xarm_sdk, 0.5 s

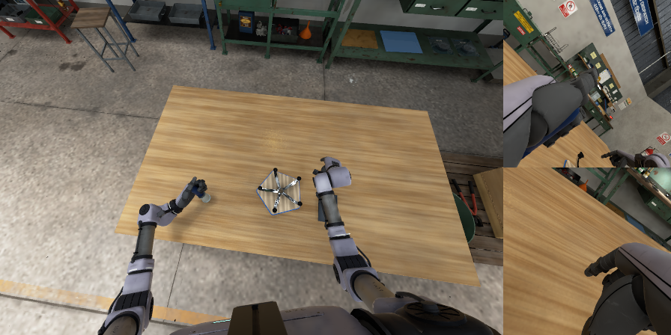R 472 -404 76, 0 0 -100, 88 -47 0, 71, tips 15 -12 123, 26 104 125, 5 43 74, -11 40 66, -27 38 59. L 397 160 191, -17 -98 10, -98 16 -9, 0, tips 65 -95 79, 22 -55 83, 5 -55 85, -12 -52 80, -33 -69 91. Base. Camera 216 -7 890, 36 -4 -93, -12 -99 0
right.set_servo_cartesian([472.3, -403.8, 75.8, 179.9, -0.2, 62.0])
right.set_gripper_position(630)
right.move_thumb(15.0, -12.2, 123.0)
right.move_index(25.8, 104.4, 124.8)
right.move_middle(5.0, 43.5, 73.9)
right.move_ring(-11.3, 40.2, 65.8)
right.move_little(-27.1, 37.7, 59.4)
left.set_servo_cartesian([396.8, 160.1, 190.6, -42.7, -82.1, 123.3])
left.set_gripper_position(0)
left.move_thumb(64.6, -95.2, 79.5)
left.move_index(22.4, -55.3, 83.0)
left.move_middle(5.0, -55.5, 84.6)
left.move_ring(-12.0, -51.5, 80.3)
left.move_little(-32.9, -68.5, 91.2)
base.move(0.0, 0.0, 0.0)

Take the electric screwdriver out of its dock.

right.set_servo_cartesian([472.2, -404.3, 75.9, 179.9, -0.2, 62.0])
right.set_gripper_position(625)
right.move_thumb(15.1, -12.2, 123.0)
right.move_index(26.1, 104.6, 124.7)
right.move_middle(5.0, 43.5, 73.6)
right.move_ring(-11.5, 39.8, 65.5)
right.move_little(-27.3, 37.5, 58.9)
left.set_servo_cartesian([396.5, 159.1, 190.8, -41.7, -81.9, 122.3])
left.move_thumb(64.3, -95.4, 79.5)
left.move_index(22.4, -55.8, 84.0)
left.move_middle(5.0, -51.5, 79.5)
left.move_ring(-12.0, -50.1, 78.1)
left.move_little(-31.6, -62.3, 86.6)
